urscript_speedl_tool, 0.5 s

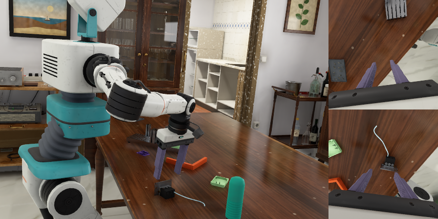R 45 461 1109, -12 98 18, -80 1 -60, 78. L -253 384 1827, 0 100 0, -43 0 -90, 50. Base. Camera 1292, 2 21 98, 100 -7 0

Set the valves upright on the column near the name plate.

speedl(in_tool([0.074, 0.031, -0.018, 0.01, -0.05, 0.04]), a=5) # right
rq_move(94) # right
speedl(in_tool([0.000, 0.000, 0.000, 0.00, 0.00, 0.00]), a=5) # left
rq_move(156) # left
set_base([0.000, 0.000, 0.000])
